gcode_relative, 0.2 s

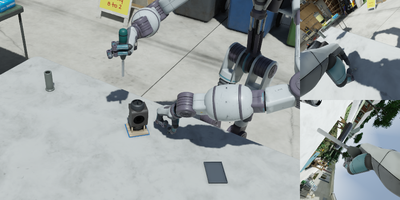R 745 -195 380, 97 -26 1, 26 96 5, 0, tips 48 76 128, 29 48 84, 8 47 83. L 582 49 26, 0 0 -100, -2 100 1, 3, tips 24 -41 133, 26 -76 136, 8 -54 93. Base. Camera 1482 913 1112, -54 -59 -60, -76 64 5

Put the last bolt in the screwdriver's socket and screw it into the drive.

T2 G91 G1 X-1.9 Y0.5 Z-14.1 A0.0 B0.0 C0.0 S2.9
